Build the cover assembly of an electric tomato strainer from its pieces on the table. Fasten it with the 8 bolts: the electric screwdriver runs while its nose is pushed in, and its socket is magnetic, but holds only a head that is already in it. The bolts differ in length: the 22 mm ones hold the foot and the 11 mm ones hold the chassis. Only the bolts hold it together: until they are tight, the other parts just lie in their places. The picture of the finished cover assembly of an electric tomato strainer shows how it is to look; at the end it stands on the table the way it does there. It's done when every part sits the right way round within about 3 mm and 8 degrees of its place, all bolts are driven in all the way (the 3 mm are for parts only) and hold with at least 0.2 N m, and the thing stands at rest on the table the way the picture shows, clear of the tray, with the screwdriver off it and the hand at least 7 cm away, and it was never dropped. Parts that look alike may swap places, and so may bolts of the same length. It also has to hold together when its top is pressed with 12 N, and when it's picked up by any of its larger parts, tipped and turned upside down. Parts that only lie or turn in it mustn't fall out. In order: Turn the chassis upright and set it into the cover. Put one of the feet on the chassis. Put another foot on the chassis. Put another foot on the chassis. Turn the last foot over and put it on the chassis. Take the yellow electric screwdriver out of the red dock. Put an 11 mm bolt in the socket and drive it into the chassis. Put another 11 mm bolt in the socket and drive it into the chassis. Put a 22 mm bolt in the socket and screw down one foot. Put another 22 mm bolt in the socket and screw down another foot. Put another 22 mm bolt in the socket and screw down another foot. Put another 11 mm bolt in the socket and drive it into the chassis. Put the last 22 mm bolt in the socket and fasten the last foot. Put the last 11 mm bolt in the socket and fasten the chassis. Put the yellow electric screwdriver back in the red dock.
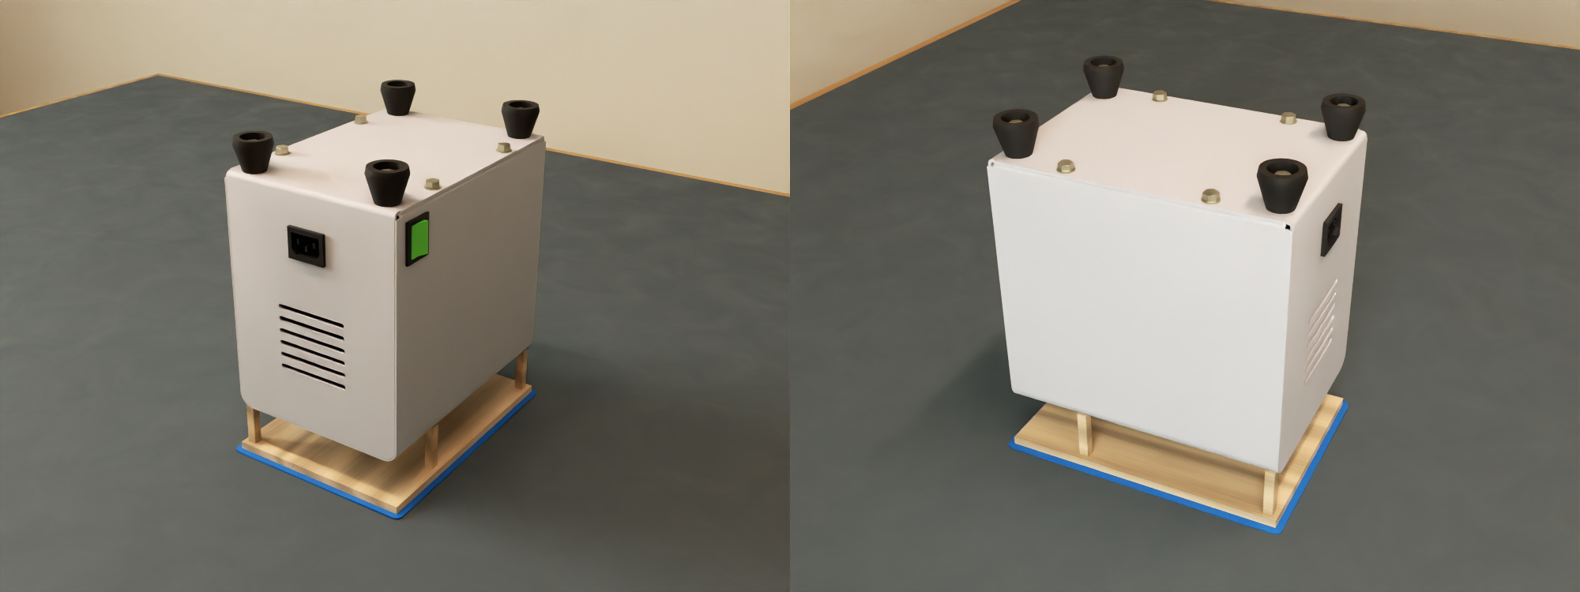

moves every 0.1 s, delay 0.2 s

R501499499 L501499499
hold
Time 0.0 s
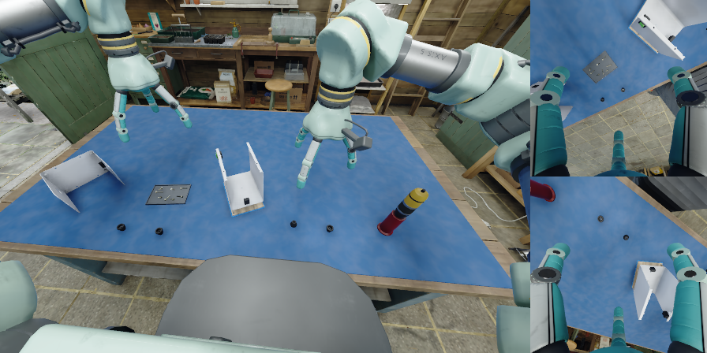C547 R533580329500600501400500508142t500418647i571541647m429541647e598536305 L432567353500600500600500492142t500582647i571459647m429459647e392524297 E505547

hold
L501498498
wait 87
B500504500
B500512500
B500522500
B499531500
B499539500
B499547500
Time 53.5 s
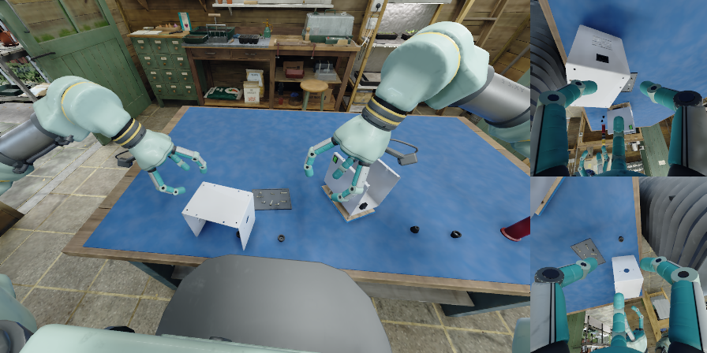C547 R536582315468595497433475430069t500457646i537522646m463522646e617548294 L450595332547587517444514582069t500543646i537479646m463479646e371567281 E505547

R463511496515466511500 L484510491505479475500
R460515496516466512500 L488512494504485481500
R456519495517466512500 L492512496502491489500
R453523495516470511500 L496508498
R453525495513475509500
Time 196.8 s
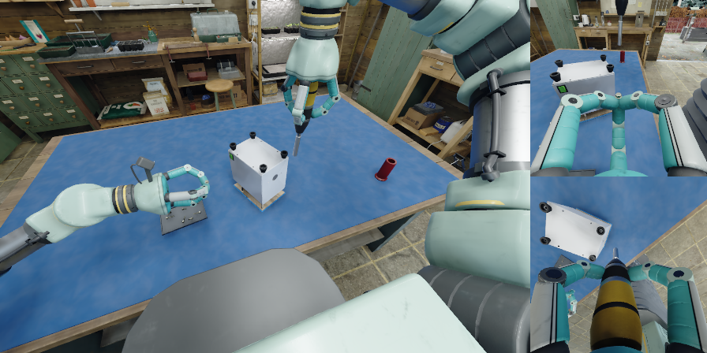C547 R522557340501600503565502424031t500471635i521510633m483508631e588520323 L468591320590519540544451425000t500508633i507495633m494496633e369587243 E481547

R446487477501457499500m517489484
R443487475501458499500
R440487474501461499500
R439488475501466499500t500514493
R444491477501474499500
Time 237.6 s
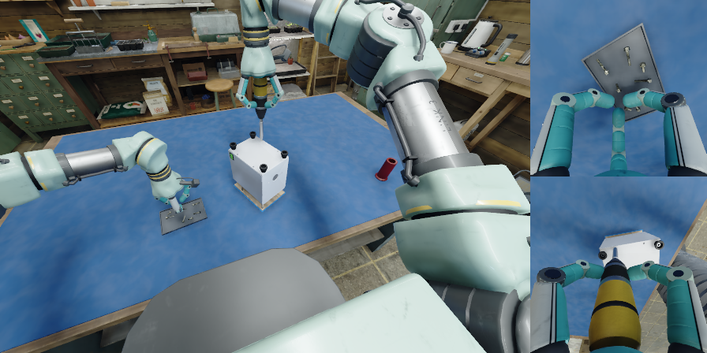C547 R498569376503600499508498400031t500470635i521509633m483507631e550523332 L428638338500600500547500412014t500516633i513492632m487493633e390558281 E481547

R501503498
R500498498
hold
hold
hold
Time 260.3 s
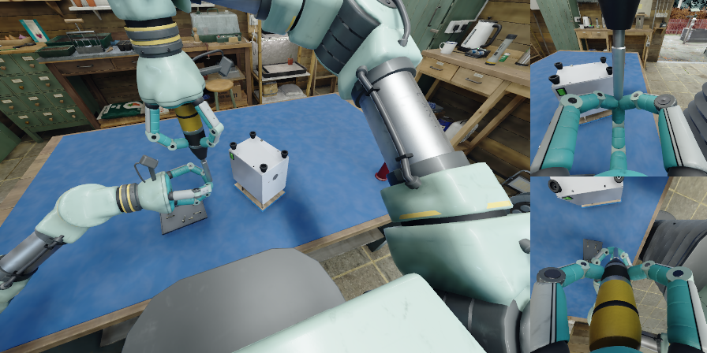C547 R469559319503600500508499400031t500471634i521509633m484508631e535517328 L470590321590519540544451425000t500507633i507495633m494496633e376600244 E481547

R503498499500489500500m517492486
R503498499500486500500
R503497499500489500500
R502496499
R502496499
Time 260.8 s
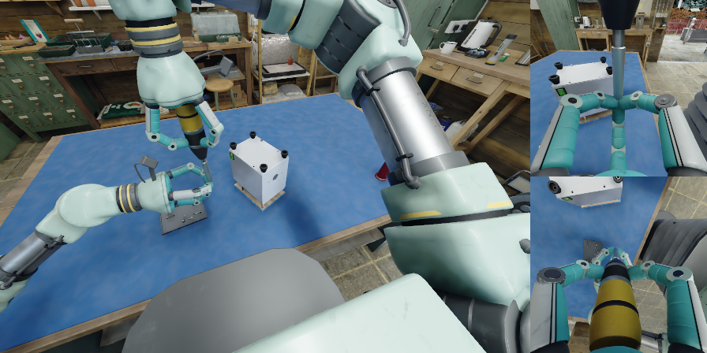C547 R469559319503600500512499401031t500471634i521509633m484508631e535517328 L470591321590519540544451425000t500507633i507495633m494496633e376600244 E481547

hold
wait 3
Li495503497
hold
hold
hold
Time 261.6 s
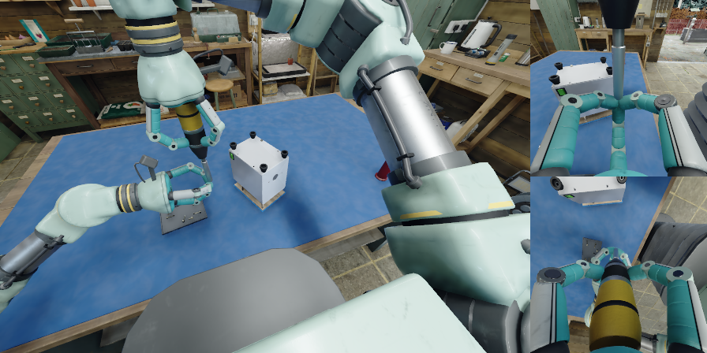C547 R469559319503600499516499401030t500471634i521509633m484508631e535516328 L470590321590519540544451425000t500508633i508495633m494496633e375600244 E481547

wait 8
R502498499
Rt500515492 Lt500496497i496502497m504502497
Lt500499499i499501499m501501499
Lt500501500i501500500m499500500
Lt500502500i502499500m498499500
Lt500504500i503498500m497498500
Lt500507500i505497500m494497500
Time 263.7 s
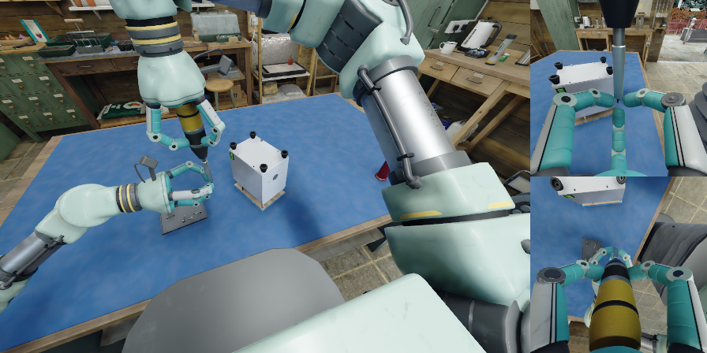C547 R469559319503600500516499401031t500471634i521509633m484508631e535516328 L470591321590519540544451425014t500515632i513493632m487493633e376600244 E481547

R501497499
R501494499
R502490499
R503484500 L500499498
R505478502 L498500497
R514476512500501500500 L493501495
R525477524500502500500 L488503494500500501500
R537488536500503500500 L480506493499500504500
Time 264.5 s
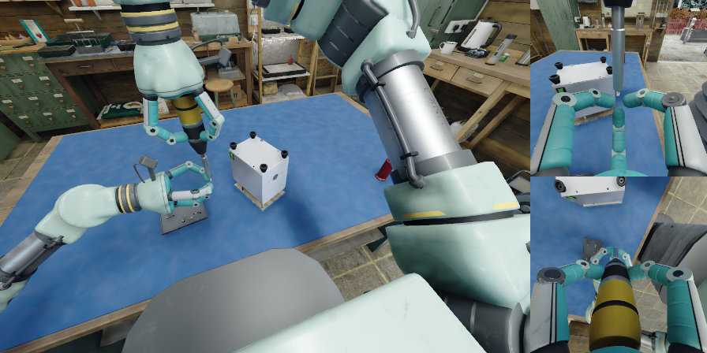C547 R469555319503600499516499401031t500471634i521509633m484508631e535513326 L469591321590519540544451425014t500515632i513493632m487493633e375600244 E481547

R544500543500504500500 L475510494498500509500
R546514544500505500500 L471516499495500519500
R544523541501505500500 L471522505493501529500
R537529534501504500500 L474527511490501537500
R528531527 L478528514489502540500
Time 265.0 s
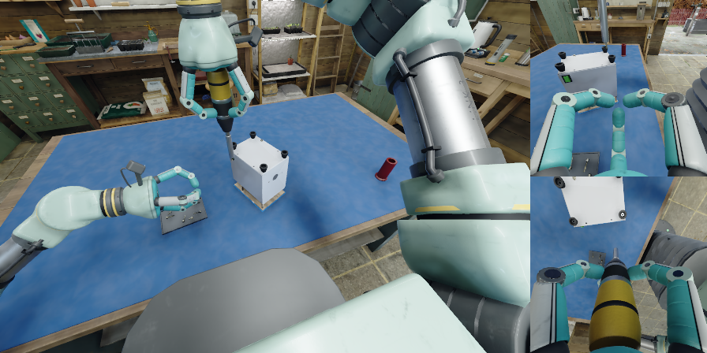C547 R483552334503600499511499401031t500470634i521509633m484508631e549511327 L460595319588528540548454426014t500515632i513493632m487493633e371596239 E481547

R517525516e514523511 L482527515488502541500
R509518508m517491486 L486526514488503541500
R504509502 L489525514488503541500
L491526514487504541500
L492528514486504541500
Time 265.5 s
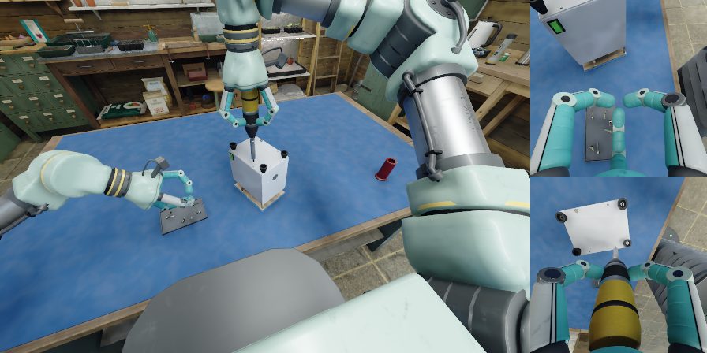C547 R494564344503600499508499400030t500470634i521509633m484508631e559521331 L450609324560575529566474429014t500515632i513493632m487493633e371577253 E481547

L492531514485505541500
L493535514485505540500
L494538515486505538500
L495538513489504530500
R500497498 L496535510492502520500
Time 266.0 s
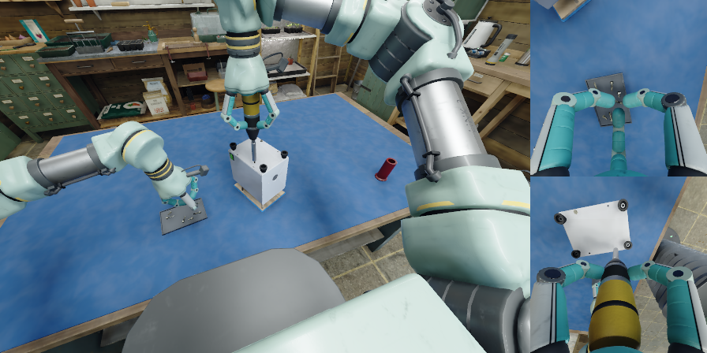C547 R494565345503600500508499400030t500470634i521509633m484508631e559522332 L445623329509599508569500427014t500515632i513493632m487493633e387560278 E481547

L498526505496501511500
L498517502
L499508499
hold
hold
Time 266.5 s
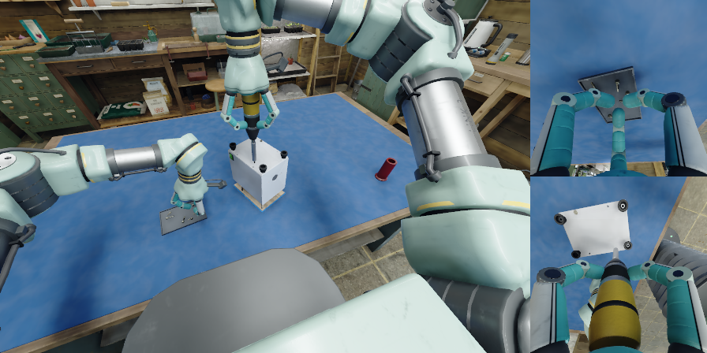C547 R494565345503600500508499400030t500470634i521509633m484508631e559522331 L443637333479598496564511424014t500515632i513493632m487493633e403560291 E481547

hold
hold
hold
hold
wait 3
L500499499
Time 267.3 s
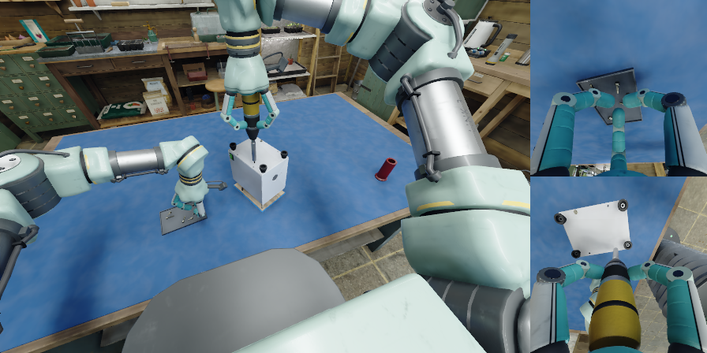C547 R494565345503600500508499400030t500470634i521509633m484508631e559522331 L443638333479598497564511424014t500515632i513493632m487493633e403560291 E481547

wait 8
R500498498
R500499498
R499501498
R499502497
R498503497
R498504497
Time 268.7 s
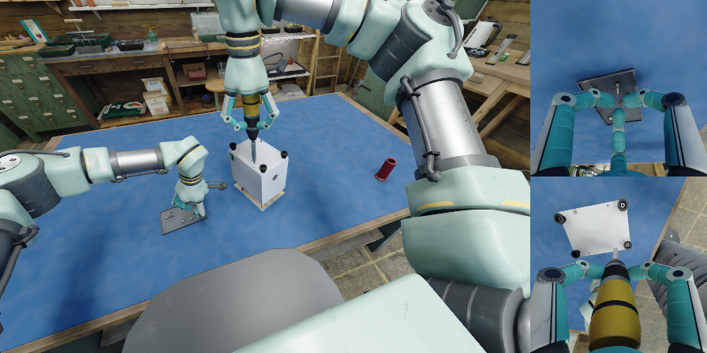C547 R494566345503600500508499400030t500470634i521509633m484508631e559522332 L443638333479598497564511424014t500515632i513493632m487493633e403560291 E481547

R499504498
R500505498
R500504498
R500505499
R500498499
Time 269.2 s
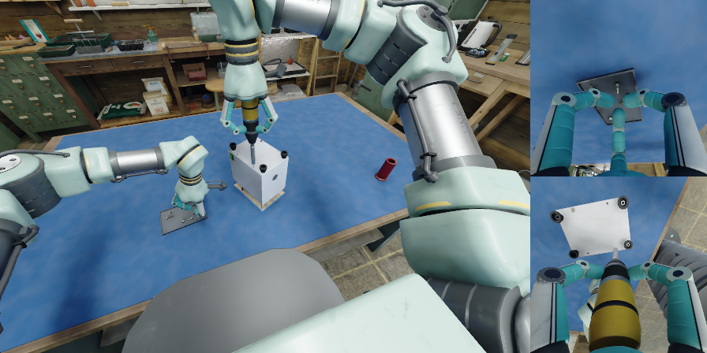C547 R493568344503600500508499400030t500470634i521509633m484508631e559524332 L443638333479598497564511424014t500515632i513493632m487493633e403560291 E481547

hold
R500497499
hold
Ri480486483
hold
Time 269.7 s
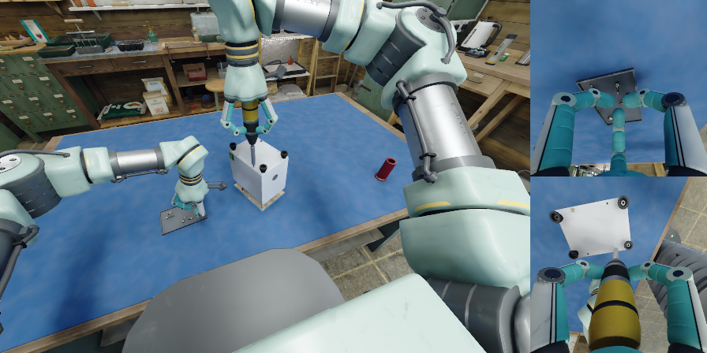C547 R493569344503600500508499400031t500470634i521509633m484508631e559524333 L443638333479598497564511424014t500515632i513493632m487493633e403560291 E481547

hold
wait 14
R499497499
R499496498
R498496498
R498498497
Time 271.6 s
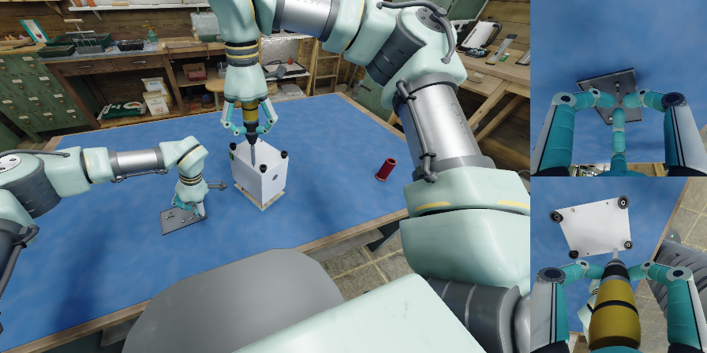C547 R493569344503600500508499400031t500470634i521509633m484508631e559524332 L443638333479598497564511424014t500515632i513493632m487493633e403560291 E481547

R499501498
R500503498
R500504498
R500504498
R500504498
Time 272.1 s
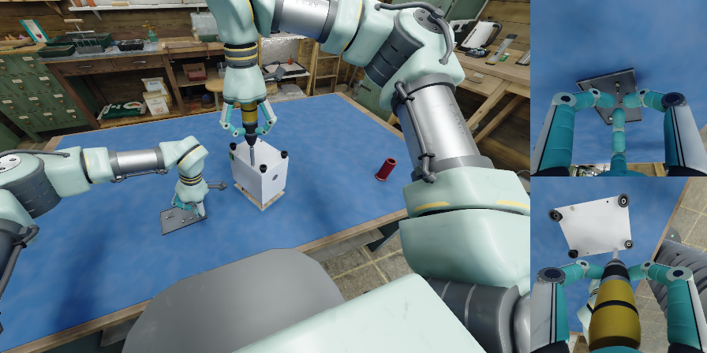C547 R493569344503600500508499400031t500470634i521509633m484508631e559524333 L443638333479598497564511424014t500515632i513493632m487493633e403560291 E481547

R500503498i479487483m516490486
R500498498
R500497499
hold
hold
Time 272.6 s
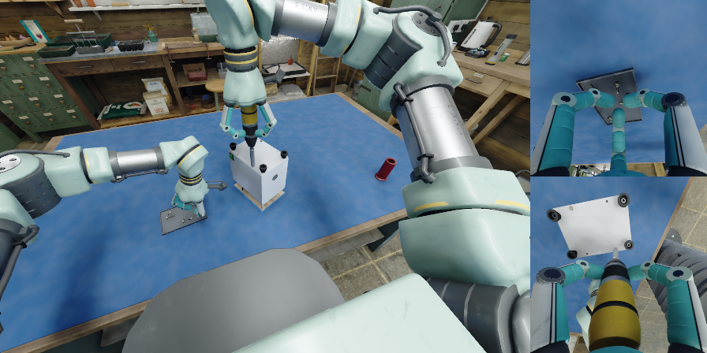C547 R493570344503600500508500400031t500470634i521509633m484508631e559525333 L443638333479598497564511424014t500515632i513493632m487493633e403560291 E481547

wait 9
R500499498
R500500498
R500502498
R500505499
R500507499
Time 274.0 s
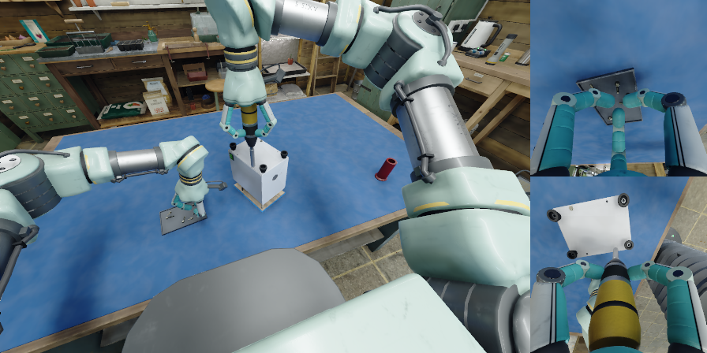C547 R493570344503600500508500400031t500470634i521509633m484508631e559525333 L443638333479598497564511424014t500515632i513493632m487493633e403560291 E481547

R500509499
R500510499
R500511499i480487483
R500513499
R500515500t500517491i478491486m516492489
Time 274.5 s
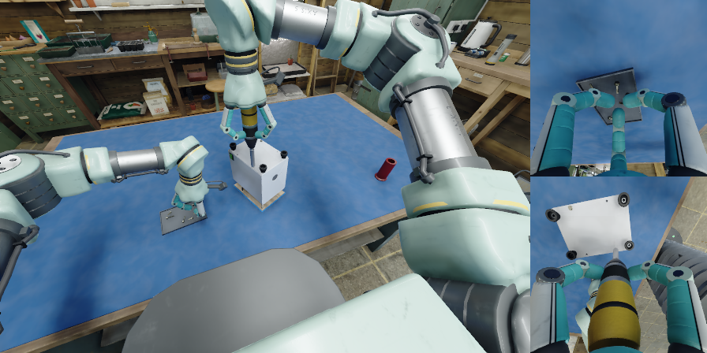C547 R492572344503600501508500400031t500470634i521509633m484508631e559526334 L443638334479598497564511424014t500515632i513493632m487493633e403560291 E481547

R500515500
R501515500
hold
hold
hold
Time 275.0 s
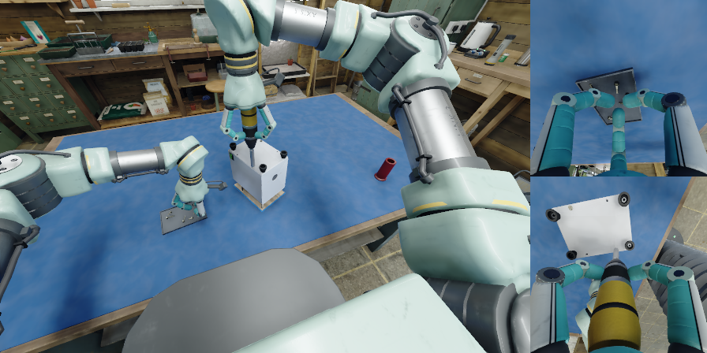C547 R492572345503600501508501400031t500470633i521509632m484508630e559527335 L442638334479598497564511424014t500515632i513493632m487493633e403561292 E481547

hold
hold
hold
hold
hold
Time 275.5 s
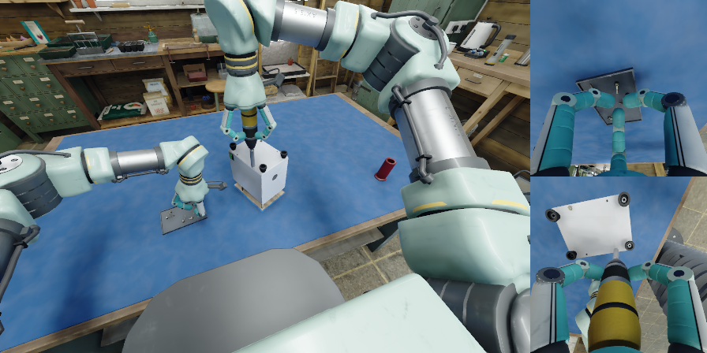C547 R492572345503600501508501400031t500470633i521509632m484508630e559527334 L442638334479598497564511424014t500515632i513493632m487493633e403561292 E481547

hold
hold
hold
hold
hold
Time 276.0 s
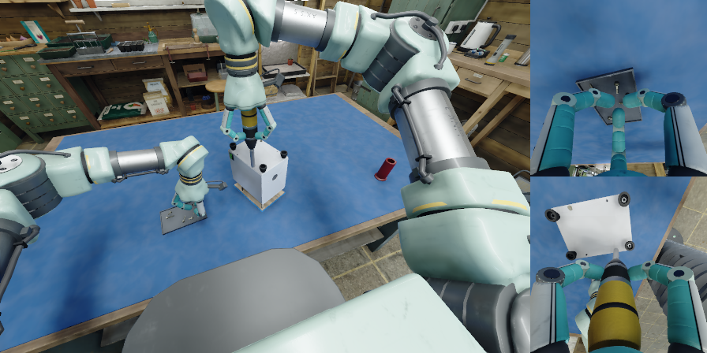C547 R492573345503600501508501400031t500470633i521509632m484508630e559527334 L442638334479598497564511424014t500515632i513493632m487493633e403561292 E481547

hold
hold
hold
hold
hold
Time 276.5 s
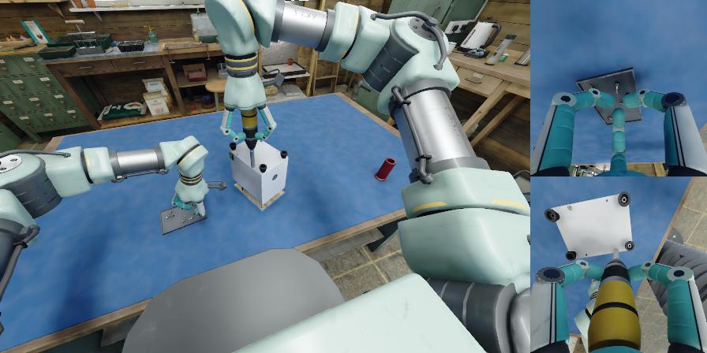C547 R492573345503600501508501400031t500470633i521509633m484508630e559527334 L442638334479598497564511424014t500515632i513493632m487493633e403561292 E481547

R500512499
hold
hold
hold
hold
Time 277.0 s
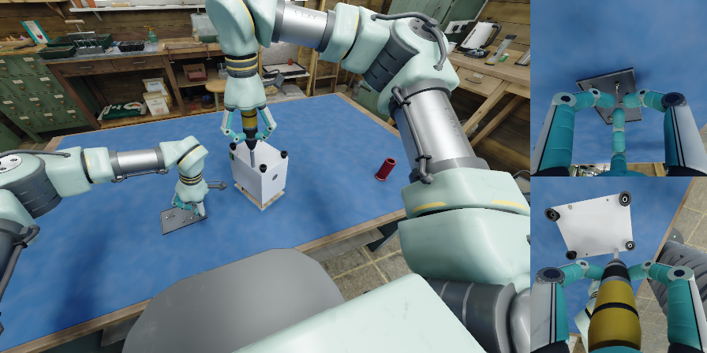C547 R492573345502600501508501400031t500470634i522509633m485509630e559527334 L442638334479598497564511424014t500515632i513493632m487493633e403561292 E481547

hold
hold
hold
hold
hold
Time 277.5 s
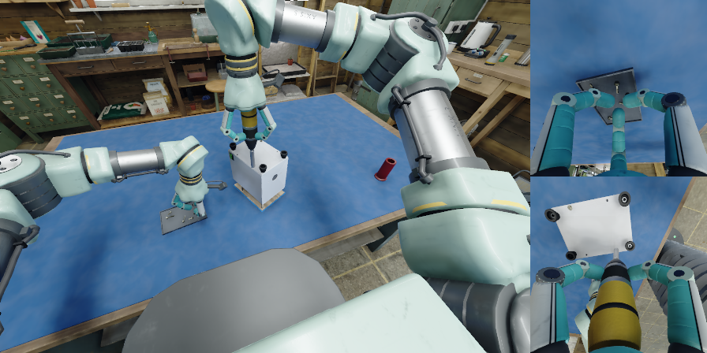C547 R492573345503600501508501400031t500470634i521509633m485509630e559527334 L442638334479598497564511424014t500515632i513493632m487493633e403561292 E481547

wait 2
R501512499498500500500
hold
L500501500
L499503500
L498508500
L497513500
L496516499
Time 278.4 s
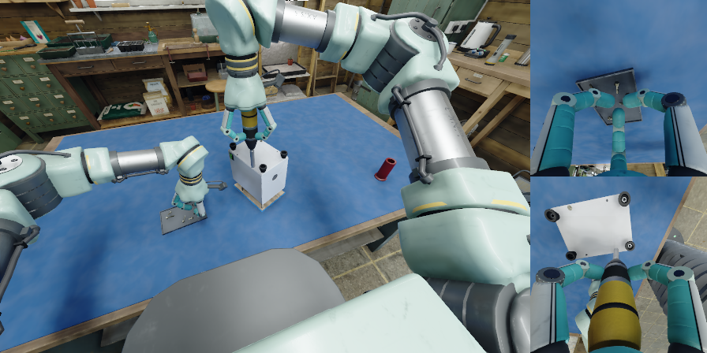C547 R492573345502600501508501400031t500470634i521509633m485509630e559527334 L442638334479598497564511424014t500515632i513493632m487493633e403561292 E481547

L497516499
L498513499
L499508500
L500505500
L500502500
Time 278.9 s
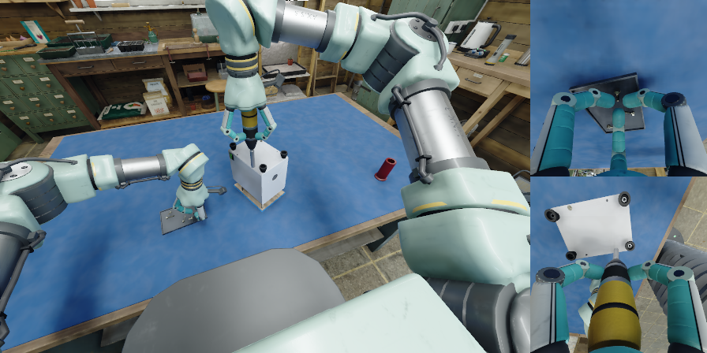C547 R492573345502600501507501400031t500470634i521509633m485509630e559527334 L441644334479598497564511424014t500515632i513493632m487493633e403565292 E481547

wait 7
L500500500
hold
L500501500t500496500i497502500m504502500
Lt500495500i496502500m505503500
Lt500495500i496502500
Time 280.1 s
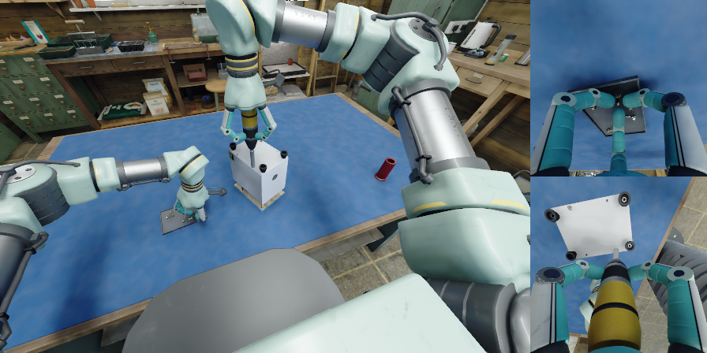C547 R492573345502600501507501400031t500470634i521509633m485509630e559527334 L441646334479598497564511424014t500515632i513493632m487493633e403566292 E481547

Lt500495500i496502500m505503499
Lt500496500i496502500m505503500
Lt500496500i496502500
L500500499t500498498i497502497m502501498
Lt500495495i492504493m506504494
